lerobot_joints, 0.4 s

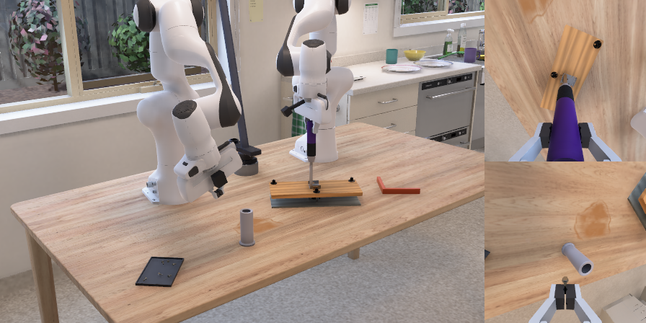R joints 15 0 -33 144 27 47 -38, 481 -450 171, -3 35 -94, 0 94 35, 2. L joints 27 -3 21 132 2 51 -59, 401 -17 269, -1 -1 -100, -97 26 0, 30. Camera 1762 -1279 768, -77 55 -31, 59 81 -2
{"right_j1.pos": 15.2, "right_j2.pos": 0.4, "right_j3.pos": -32.6, "right_j4.pos": 144.1, "right_j5.pos": 26.8, "right_j6.pos": 46.8, "right_j7.pos": -38.1, "right_grip.pos": 2, "left_j1.pos": 26.9, "left_j2.pos": -2.7, "left_j3.pos": 20.7, "left_j4.pos": 131.5, "left_j5.pos": 1.9, "left_j6.pos": 50.7, "left_j7.pos": -58.5, "left_grip.pos": 38}

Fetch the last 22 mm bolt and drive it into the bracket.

{"right_j1.pos": 19.1, "right_j2.pos": -4.9, "right_j3.pos": -27.1, "right_j4.pos": 149.5, "right_j5.pos": 36.0, "right_j6.pos": 47.9, "right_j7.pos": -13.0, "right_grip.pos": 0, "left_j1.pos": 26.9, "left_j2.pos": -2.6, "left_j3.pos": 20.7, "left_j4.pos": 131.5, "left_j5.pos": 1.7, "left_j6.pos": 50.7, "left_j7.pos": -58.3, "left_grip.pos": 0}
